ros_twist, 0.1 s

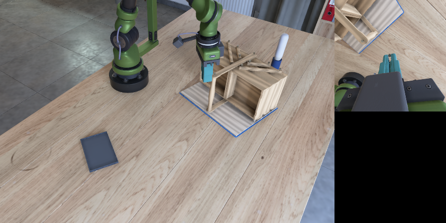R 392 -50 982, 6 5 -100, 70 -72 1, 6. Camera 708 -728 1533, -41 59 -69, 82 57 1

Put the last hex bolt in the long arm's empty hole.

twist: {linear: {x: 0.019, y: 0.212, z: 0.005}, angular: {x: 0.38, y: -0.36, z: -0.15}}
gripper: {position: 0.000}
